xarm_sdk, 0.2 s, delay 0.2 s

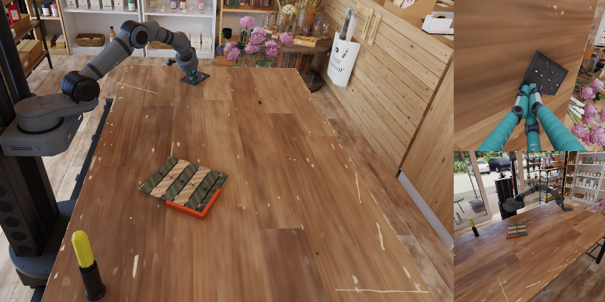R 604 545 22, 21 49 -84, -63 73 27, 2. Base. Camera 623 -1091 802, 9 80 -60, 100 -6 6
arm.set_servo_cartesian([604.1, 544.8, 22.1, 162.4, 27.7, -147.9])
arm.set_gripper_position(12)
base.move(0.0, 0.0, 0.0)

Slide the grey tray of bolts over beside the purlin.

arm.set_servo_cartesian([607.8, 512.8, 16.0, 163.0, 26.3, -147.6])
arm.set_gripper_position(0)
base.move(0.0, -0.2, 0.0)
